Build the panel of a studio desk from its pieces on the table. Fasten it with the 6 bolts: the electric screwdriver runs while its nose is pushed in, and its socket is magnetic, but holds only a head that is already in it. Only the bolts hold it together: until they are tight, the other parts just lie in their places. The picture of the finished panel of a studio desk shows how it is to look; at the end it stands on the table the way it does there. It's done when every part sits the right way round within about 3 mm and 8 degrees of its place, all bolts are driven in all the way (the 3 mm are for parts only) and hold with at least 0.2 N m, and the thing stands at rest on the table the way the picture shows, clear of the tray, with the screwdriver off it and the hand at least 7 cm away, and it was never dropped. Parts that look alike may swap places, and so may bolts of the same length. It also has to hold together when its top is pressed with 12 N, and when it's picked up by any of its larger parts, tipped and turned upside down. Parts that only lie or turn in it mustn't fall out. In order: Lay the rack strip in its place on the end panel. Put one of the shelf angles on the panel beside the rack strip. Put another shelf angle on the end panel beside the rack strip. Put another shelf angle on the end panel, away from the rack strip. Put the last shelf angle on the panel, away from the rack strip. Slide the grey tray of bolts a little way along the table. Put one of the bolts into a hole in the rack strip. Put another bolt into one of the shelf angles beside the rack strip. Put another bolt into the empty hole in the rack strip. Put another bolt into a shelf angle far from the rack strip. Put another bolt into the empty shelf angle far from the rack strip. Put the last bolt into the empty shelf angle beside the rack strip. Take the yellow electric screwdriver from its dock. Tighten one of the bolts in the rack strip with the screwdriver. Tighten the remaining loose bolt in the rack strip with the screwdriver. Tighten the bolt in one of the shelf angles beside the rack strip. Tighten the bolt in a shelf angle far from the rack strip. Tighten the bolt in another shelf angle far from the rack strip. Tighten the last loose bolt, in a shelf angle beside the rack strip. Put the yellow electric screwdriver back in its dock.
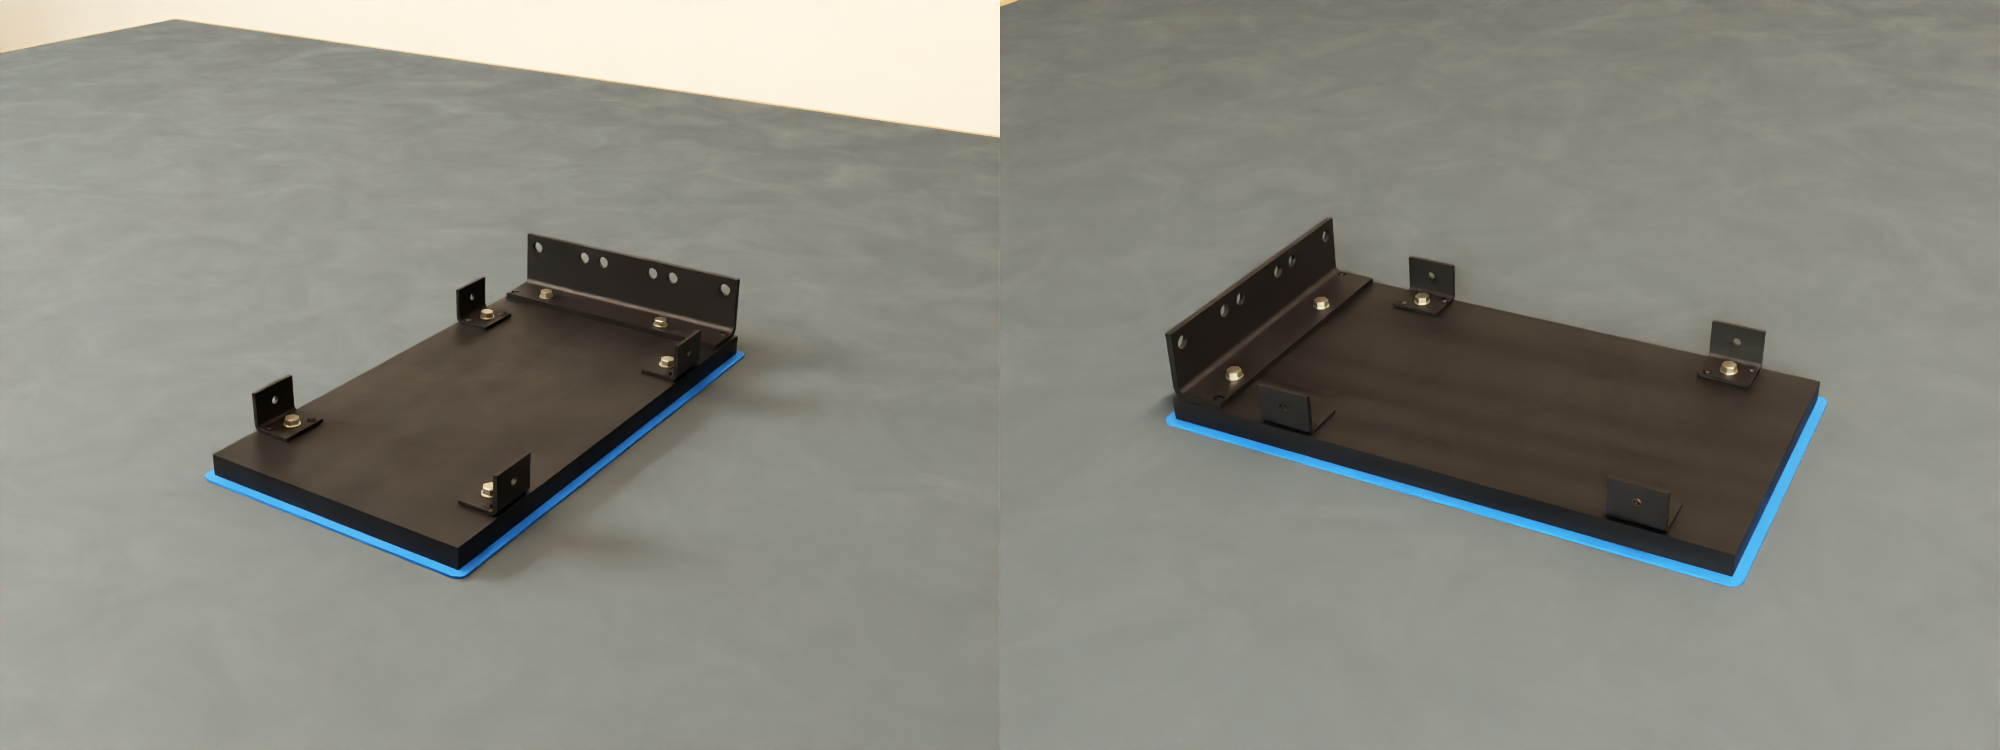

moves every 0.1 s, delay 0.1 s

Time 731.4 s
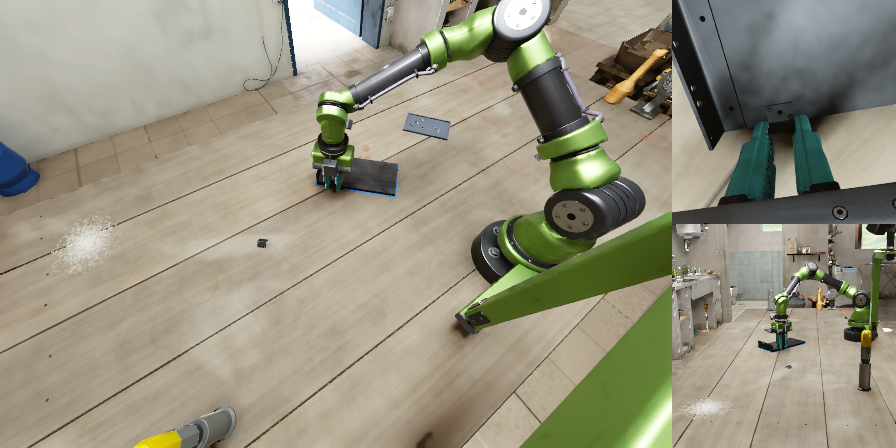C559 R491632360500600501598500482020e561542367

hold
hold
hold
hold
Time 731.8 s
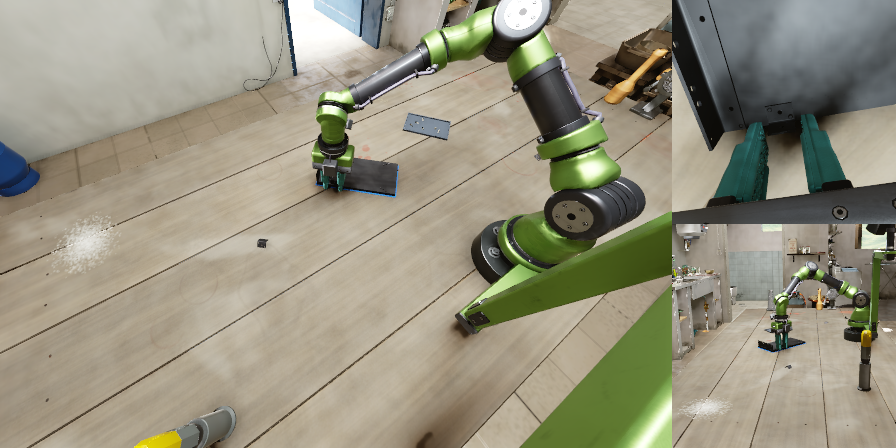C559 R491632360500600501598500483028e561542367

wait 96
R500497500
R500493501
R499490501
R499489500499500500506
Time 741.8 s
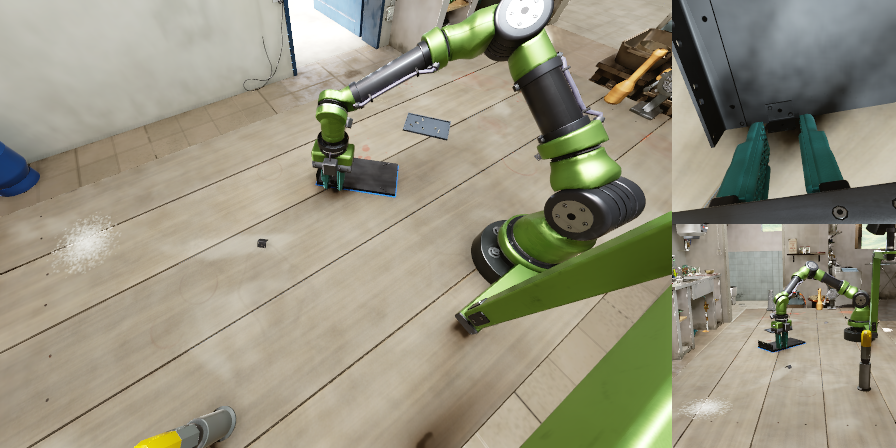C559 R491630360500600501598500483028e562542366

R499488499
R497488497
R489485490499499500500e494499496
R480483481498499500500
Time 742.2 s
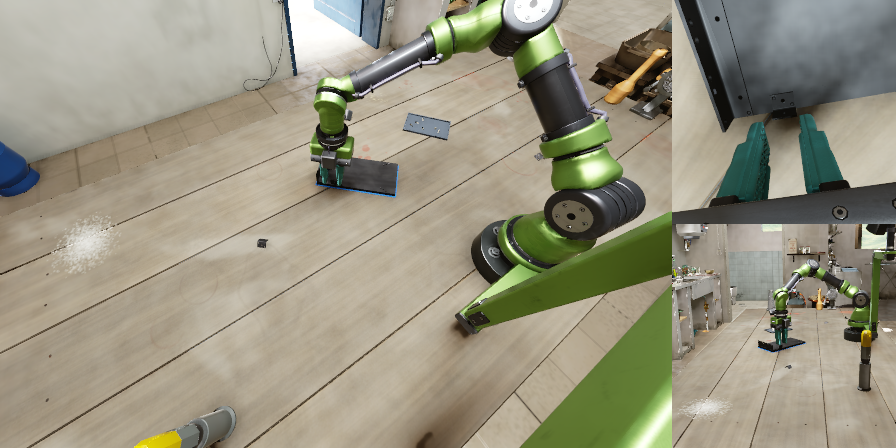C559 R490625359500600500598500483028e562539365

R472485475497499501500
R467488471496499501500
R465493468495499501500
R464497467495498501500e469516485
